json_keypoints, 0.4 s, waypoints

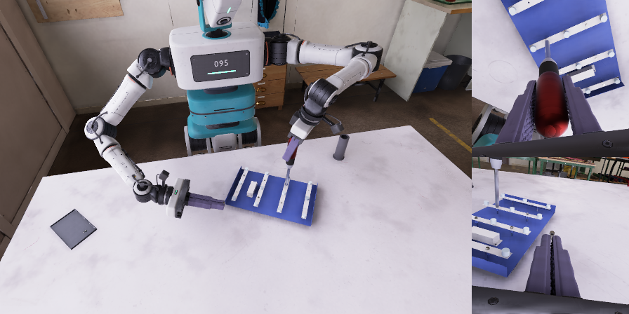R 488 -70 84, 25 95 -21, 97 -26 0, 2. L 402 186 193, -19 -19 -96, 72 -69 0, 34. Base. Camera 1037 -87 801, -73 10 -68, 17 98 -4
{"right": {"points": [458.5, -183.9, 109.4, 477.9, -67.7, 84.0, 498.9, -73.2, 84.0]}, "left": {"points": [424.6, 209.3, 308.1, 421.4, 167.0, 192.6, 382.2, 204.9, 192.7]}, "base": [0.0, 0.0, 0.000]}

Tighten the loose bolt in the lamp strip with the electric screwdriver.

{"right": {"points": [458.2, -184.0, 109.4, 478.4, -68.0, 84.1, 498.0, -73.2, 84.1]}, "left": {"points": [450.8, 195.1, 329.1, 447.7, 155.8, 213.6, 413.0, 183.7, 213.6]}, "base": [-0.1, 0.0, 0.000]}
